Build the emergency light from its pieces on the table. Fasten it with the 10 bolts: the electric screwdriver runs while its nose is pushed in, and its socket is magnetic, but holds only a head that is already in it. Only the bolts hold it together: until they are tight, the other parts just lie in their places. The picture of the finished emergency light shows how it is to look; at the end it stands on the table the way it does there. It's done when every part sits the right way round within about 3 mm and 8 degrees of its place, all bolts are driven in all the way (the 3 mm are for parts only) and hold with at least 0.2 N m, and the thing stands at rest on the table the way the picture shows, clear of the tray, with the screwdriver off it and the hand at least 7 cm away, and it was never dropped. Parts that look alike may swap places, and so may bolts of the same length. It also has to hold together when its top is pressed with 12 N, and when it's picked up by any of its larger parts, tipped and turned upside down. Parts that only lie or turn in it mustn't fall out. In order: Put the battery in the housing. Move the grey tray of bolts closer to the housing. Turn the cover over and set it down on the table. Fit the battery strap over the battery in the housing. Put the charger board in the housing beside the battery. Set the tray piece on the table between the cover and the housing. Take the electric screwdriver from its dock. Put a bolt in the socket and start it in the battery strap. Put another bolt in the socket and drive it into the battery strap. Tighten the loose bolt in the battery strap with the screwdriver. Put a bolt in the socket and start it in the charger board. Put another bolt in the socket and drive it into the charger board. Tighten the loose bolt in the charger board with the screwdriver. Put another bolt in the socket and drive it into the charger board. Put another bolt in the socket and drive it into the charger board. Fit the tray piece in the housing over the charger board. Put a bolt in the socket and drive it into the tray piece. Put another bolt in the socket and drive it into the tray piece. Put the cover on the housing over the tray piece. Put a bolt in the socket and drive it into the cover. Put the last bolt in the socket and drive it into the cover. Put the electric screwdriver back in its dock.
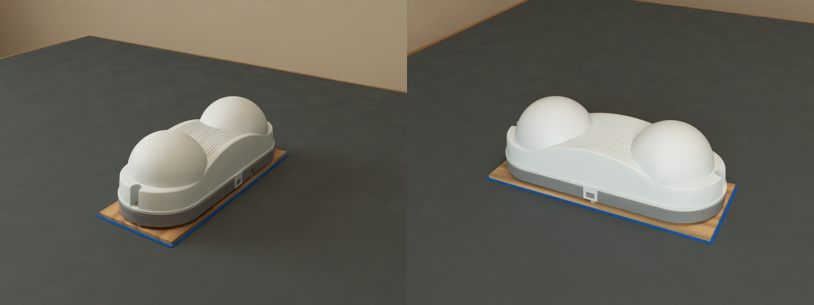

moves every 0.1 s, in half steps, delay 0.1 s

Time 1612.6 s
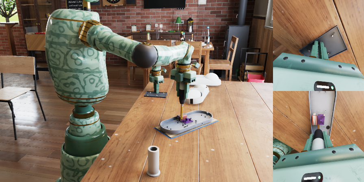C518 R555594518504600501572498431030e508533462 L532630637502600500551499414006e473553674

R500500500
R499502502
hold
hold
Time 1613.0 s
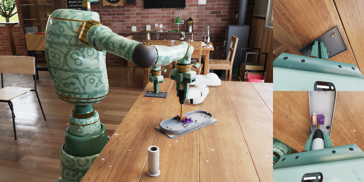C518 R555594518504600501572498431030e509533462 L532630637502600500551499414006e473553674

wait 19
R500500500
R500496500
R500494500
R499494502
R499496502
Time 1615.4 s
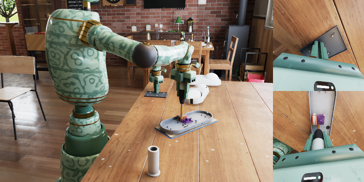C518 R555594518504600501572498431030e509533462 L532630637502600500551499414006e473553674

R499498502
R500500500
hold
hold
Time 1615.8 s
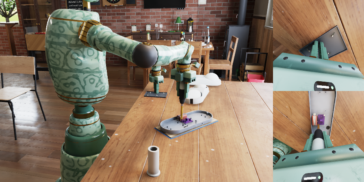C518 R555594518504600501572498431030e509533463 L532630637502600500551499414006e473553674

hold
hold
R498498501
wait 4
R501498498
hold
